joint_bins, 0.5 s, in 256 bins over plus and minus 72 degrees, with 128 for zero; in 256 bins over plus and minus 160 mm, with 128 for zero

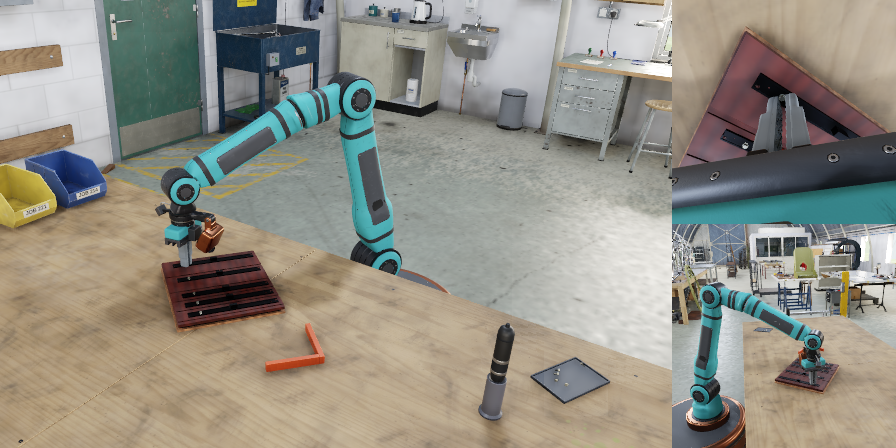R joints 27 9 106 0 64 -129, 648 -295 37, -1 0 -100, -98 -21 1, 6. Base. Camera 1671 807 858, -77 -47 -43, -54 84 5

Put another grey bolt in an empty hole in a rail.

128 128 128 128 128 76 15 128 128 128
